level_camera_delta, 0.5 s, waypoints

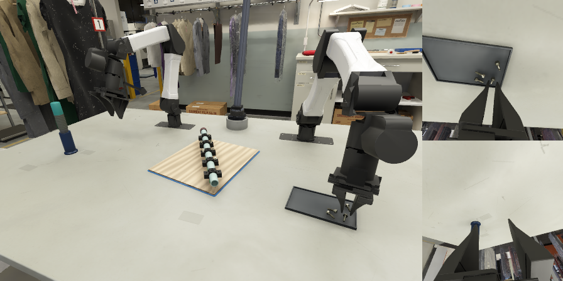R -383 254 859, -26 91 -32, 77 0 -63, 61. L 284 353 395, -14 97 -21, 82 0 -57, 14. Camera 381, -2 41 91, 100 4 0

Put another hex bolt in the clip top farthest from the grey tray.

R500500500500500500500 L499511500500499500500
